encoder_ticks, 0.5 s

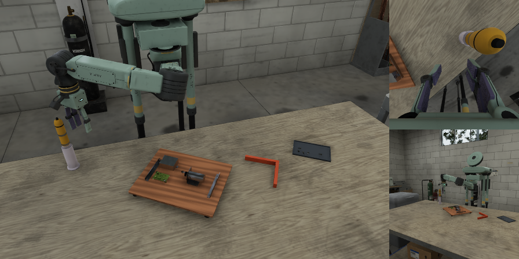R joints 2 104 75 112 70 99 -72, 433 -372 178, 0 2 -100, -72 -69 -1, 56. Torso joints 606. Base. Camera 1392 -207 779, -78 22 -58, 28 96 -1
2073,3236,2901,3328,2846,3171,1231,56,606,0,0,2048

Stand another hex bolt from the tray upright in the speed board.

2128,3239,2898,3304,2852,3170,1294,56,606,0,0,2048
